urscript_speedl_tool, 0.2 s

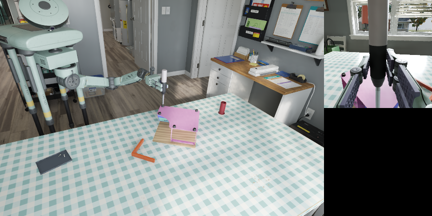R 22 513 1094, 55 -3 -83, -84 0 -55, 30. Base. Camera 777, 2 52 85, 100 -3 0

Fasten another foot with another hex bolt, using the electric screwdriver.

speedl(in_tool([-0.008, -0.004, 0.003, 0.00, 0.00, 0.00]), a=5)
rq_move(255)
set_base([0.000, 0.000, 0.00])
